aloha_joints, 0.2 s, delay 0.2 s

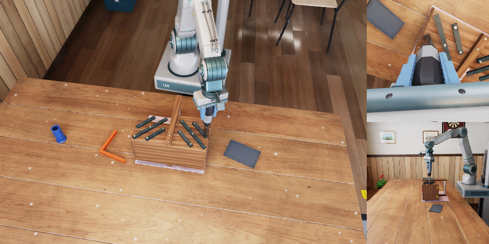R joints -23 15 1 100 -1 65 -9, 491 187 1079, 1 -1 -100, 54 -84 1, 34. Torso joints 507. Base. Camera 1179 246 1937, -59 -13 -80, -22 98 0
[-0.406, 0.264, 0.009, 1.739, -0.011, 1.135, -0.149, 0.31, 0.507, 0.000, 0.000, 0.000]

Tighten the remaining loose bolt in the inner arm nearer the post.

[-0.395, 0.252, 0.008, 1.707, -0.005, 1.178, -0.163, 0.22, 0.506, 0.000, 0.000, 0.000]
